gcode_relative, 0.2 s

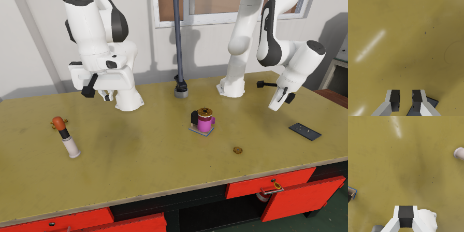R 501 -367 291, 0 0 -100, -28 -96 0, 0. L 464 341 142, -27 -10 -96, -69 72 11, 15. Camera 1067 -222 563, -82 12 -56, 18 98 -4

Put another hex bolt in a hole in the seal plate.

T1 G91 G1 X0.0 Y0.0 Z0.0 A0.0 B0.0 C0.0 S0.4
T2 G91 G1 X11.2 Y45.2 Z-10.7 A-6.6 B3.0 C4.0 S10.3
